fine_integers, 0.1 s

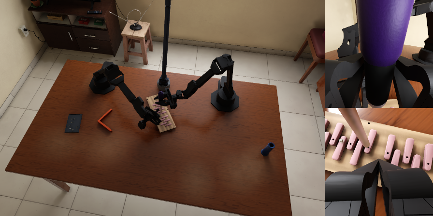R 303 19 29, -44 38 -82, 66 75 0, 0. L 277 0 182, 42 -91 0, -91 -42 0, 29. Camera 1114 200 1395, -54 -10 -83, -18 98 -1
30282,1904,2890,-8955,-23877,-2845,0,27689,-48,18220,15157,-9756,15227,2944

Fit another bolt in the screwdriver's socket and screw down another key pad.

30283,1895,2891,-8960,-23880,-2816,0,27686,-199,18172,15124,-9800,15226,1944
